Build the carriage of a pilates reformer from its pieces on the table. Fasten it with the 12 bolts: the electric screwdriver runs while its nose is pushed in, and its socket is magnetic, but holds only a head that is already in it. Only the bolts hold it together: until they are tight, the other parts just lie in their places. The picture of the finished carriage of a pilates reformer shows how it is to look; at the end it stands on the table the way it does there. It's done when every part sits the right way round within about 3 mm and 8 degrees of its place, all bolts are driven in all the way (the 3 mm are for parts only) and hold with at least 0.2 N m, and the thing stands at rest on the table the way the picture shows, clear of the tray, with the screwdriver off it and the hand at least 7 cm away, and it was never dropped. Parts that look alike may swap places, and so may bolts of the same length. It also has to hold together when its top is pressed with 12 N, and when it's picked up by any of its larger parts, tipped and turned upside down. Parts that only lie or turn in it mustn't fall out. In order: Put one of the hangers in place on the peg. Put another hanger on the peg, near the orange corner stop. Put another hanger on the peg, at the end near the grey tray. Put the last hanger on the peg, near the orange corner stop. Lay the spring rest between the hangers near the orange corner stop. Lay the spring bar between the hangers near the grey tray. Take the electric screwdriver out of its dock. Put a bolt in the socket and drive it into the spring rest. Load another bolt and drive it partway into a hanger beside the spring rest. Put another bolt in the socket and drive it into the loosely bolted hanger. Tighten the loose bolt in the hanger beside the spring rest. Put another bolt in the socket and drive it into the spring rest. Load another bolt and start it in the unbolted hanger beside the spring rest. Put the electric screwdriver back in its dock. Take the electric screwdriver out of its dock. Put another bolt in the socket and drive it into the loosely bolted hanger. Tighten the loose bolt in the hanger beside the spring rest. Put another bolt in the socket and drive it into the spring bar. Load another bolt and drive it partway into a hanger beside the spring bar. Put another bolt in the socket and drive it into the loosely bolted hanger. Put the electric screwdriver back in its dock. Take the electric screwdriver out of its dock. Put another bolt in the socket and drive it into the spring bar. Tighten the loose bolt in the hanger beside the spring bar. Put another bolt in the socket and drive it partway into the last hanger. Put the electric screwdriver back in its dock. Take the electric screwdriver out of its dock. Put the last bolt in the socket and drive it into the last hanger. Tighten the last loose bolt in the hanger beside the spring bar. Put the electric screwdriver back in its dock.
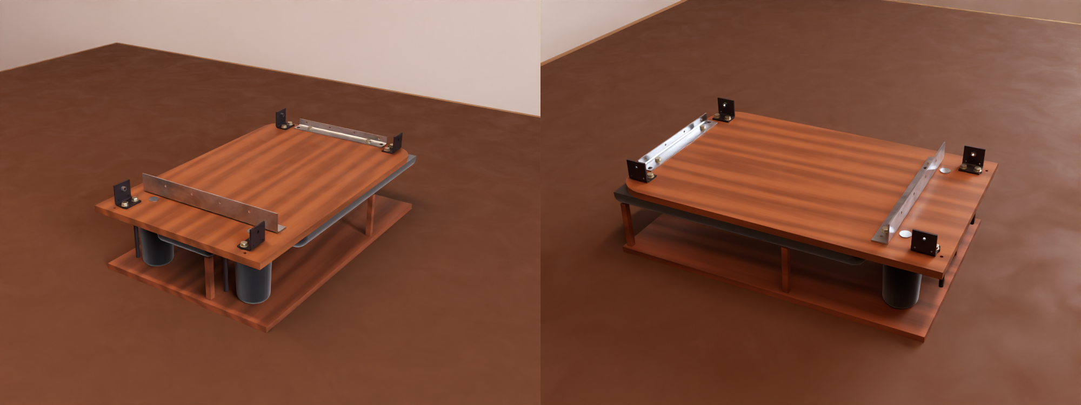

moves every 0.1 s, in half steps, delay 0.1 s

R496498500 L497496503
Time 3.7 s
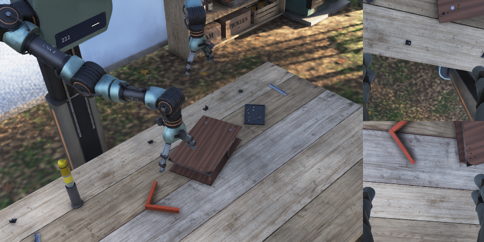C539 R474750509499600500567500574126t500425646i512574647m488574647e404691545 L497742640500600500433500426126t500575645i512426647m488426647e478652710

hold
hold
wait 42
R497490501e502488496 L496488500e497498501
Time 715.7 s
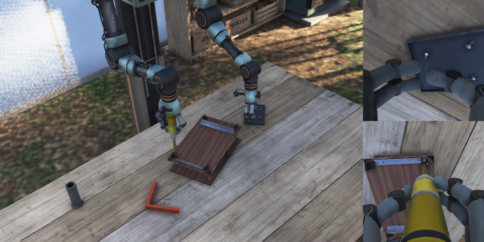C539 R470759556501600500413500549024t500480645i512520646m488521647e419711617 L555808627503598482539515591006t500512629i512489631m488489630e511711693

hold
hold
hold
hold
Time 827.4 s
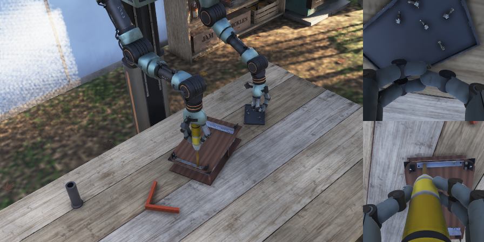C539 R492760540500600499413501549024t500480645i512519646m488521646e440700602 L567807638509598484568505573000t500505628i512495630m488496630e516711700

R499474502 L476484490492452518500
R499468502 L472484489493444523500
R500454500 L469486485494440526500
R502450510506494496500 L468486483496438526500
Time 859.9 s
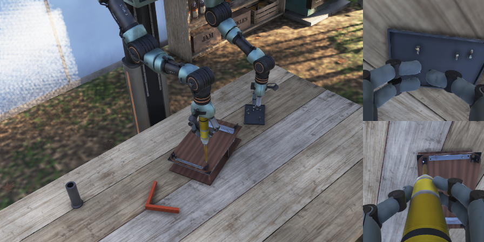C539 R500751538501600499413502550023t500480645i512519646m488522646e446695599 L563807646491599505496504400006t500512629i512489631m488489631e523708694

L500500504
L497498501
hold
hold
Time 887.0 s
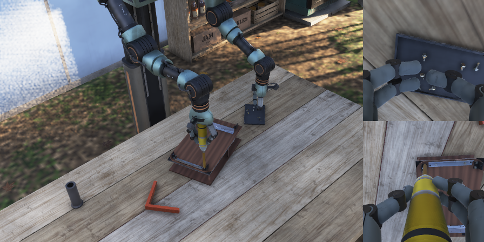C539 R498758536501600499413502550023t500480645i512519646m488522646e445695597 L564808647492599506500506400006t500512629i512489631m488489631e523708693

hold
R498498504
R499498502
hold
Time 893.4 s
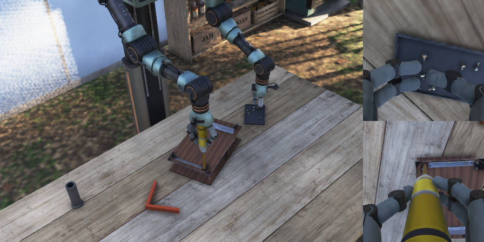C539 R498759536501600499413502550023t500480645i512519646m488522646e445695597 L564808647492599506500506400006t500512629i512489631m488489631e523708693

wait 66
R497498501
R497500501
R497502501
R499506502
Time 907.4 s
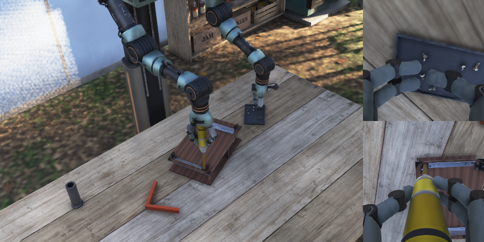C539 R498760536501600499413502550023t500480645i512519646m488522646e445695597 L564808647492599506500506400006t500512629i512489631m488489631e523708693

hold
hold
hold
hold
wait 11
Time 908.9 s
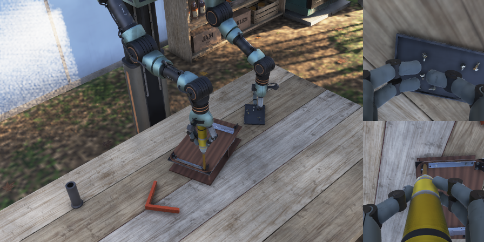C539 R498760536501600499413502550023t500480645i512519646m488522646e445695597 L564808647492599506500506400006t500512629i512489631m488489631e523708693

hold
hold
hold
hold
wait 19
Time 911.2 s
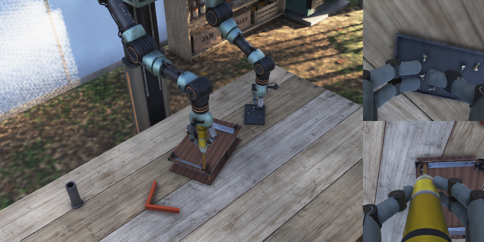C539 R498760536501600499413502550023t500480645i512519646m488522646e445695597 L564808647492599506500506400006t500512629i512489631m488489631e523708693

hold
hold
hold
hold
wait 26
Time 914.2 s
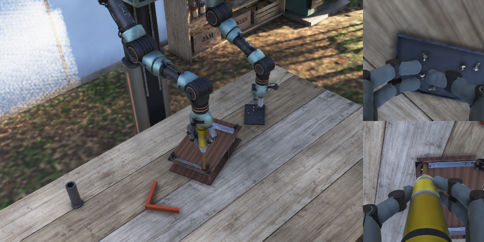C539 R498760536501600499413502550023t500480645i512519646m488522646e445695597 L564808647492599506500506400006t500512629i512489631m488489631e523708693

hold
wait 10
R499492502
R499484502
R499478502
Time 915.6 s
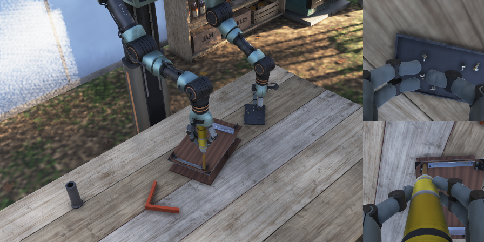C539 R498759536501600499413502550023t500480645i512519646m488522646e445695597 L564808646492599507500507400006t500512629i512489631m488489631e523708693

R499472502
R497466503
R497452503
R484448498
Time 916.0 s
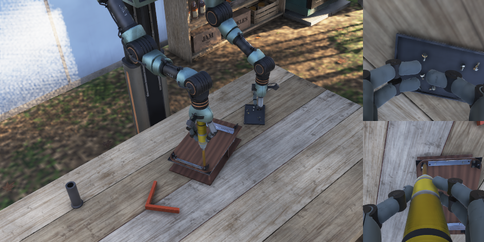C539 R498752536501600499413502550023t500480645i512519646m488522646e444695598 L564808647492599506500506400006t500512629i512489631m488489631e523708693

R457456489500502500500
R427466483500504500500
R404476480500504500500
R396482479500504500500
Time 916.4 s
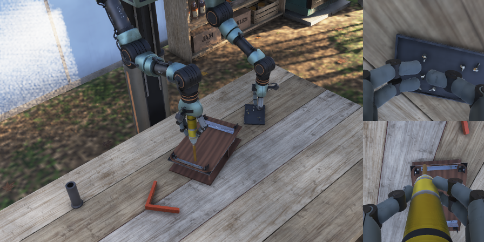C539 R484745533502600498414502551023t500480645i512519646m488522646e434699596 L564808647492599506500506400006t500512629i512489631m488489631e523708693

R393488477502506501500
R394490478502506501500
R394490478500506500500
R394490478500506500500
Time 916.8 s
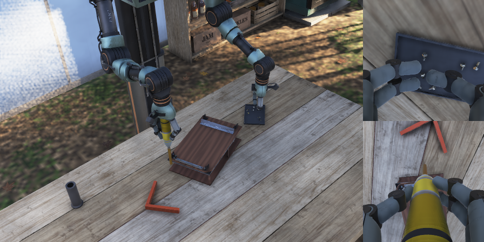C539 R461743528502600499416502555023t500480645i512519646m488522646e414701592 L564808647492599507500507400006t500512629i512489631m488489631e523708693

R394490478
R397488477500504500500
R395488476500506500500
R395490476500506500500
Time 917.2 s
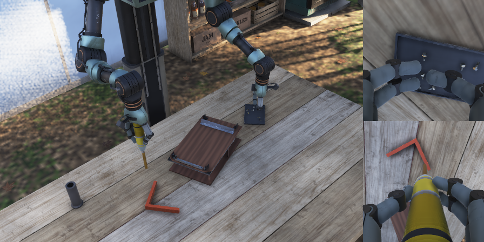C539 R438742522502600499419502558023t500480645i512519646m488522646e391695588 L564808646492599507500507400006t500512629i512489631m488489631e523708693

R394490478500506500500
R394492478499506502500
R395492481499504502500
R395492481500504500500
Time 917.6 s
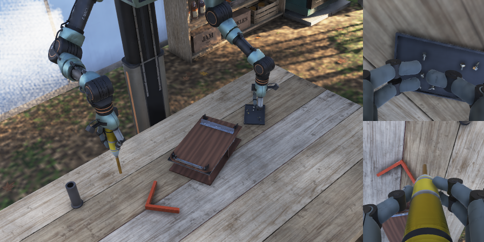C539 R414741517501600499421502561023t500480645i512519646m488522646e371683585 L564808646492599507500507400006t500512629i512489631m488489631e523708693

R398492480500506500500
R401492478500506500500
R403492479500504500500
R404494480499504502500
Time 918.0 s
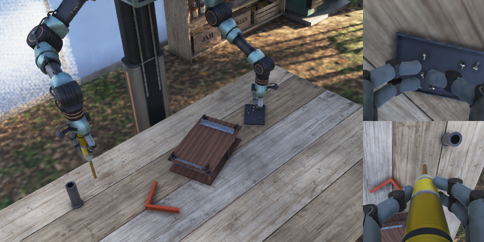C539 R392741511502600499424502564023t500480645i512519646m488522646e359669584 L564808646492599507500507400006t500512629i512489631m488489631e523708693

R405494483499506502500
R419496486
R446498490500502500500
R471500497
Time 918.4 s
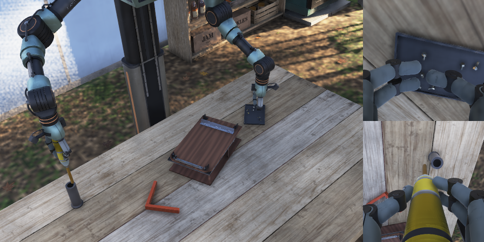C539 R374741507501600499426502567023t500480645i512519646m488522646e356663584 L564808646492599507500507400006t500512629i512489631m488489631e523708693

R489498500
hold
hold
hold
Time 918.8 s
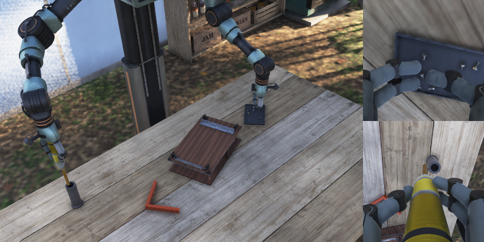C539 R373741507501600499426502567023t500480645i512519646m488522646e356664583 L564808646492599507500507400006t500512629i512489631m488489631e523708693

hold
hold
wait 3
B498500500
B490500498
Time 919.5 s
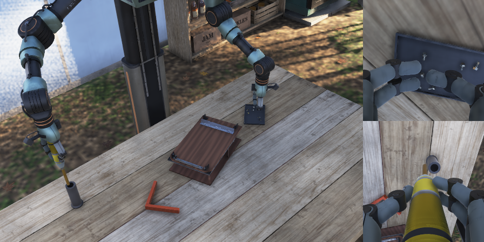C539 R373741507501600499426501567023t500480645i512519646m488522646e356664584 L564808647492599507500507400006t500512629i512489631m488489631e523708693

B480500496
B476499496
B485499497
hold
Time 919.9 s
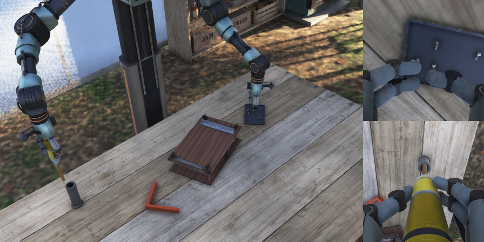C539 R366741514501600499426501568023t500480645i512519646m488522646e351663590 L558808652492600507499506400006t500512629i512489631m488489631e518709698

R510498496
hold
hold
hold
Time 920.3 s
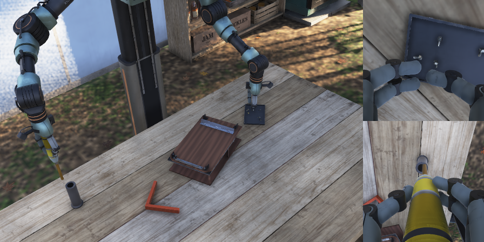C539 R367742513501600499426501568023t500480645i512519646m488522646e350664590 L559808650492599507499507400006t500512629i512489631m488489631e518708698

hold
hold
hold
hold
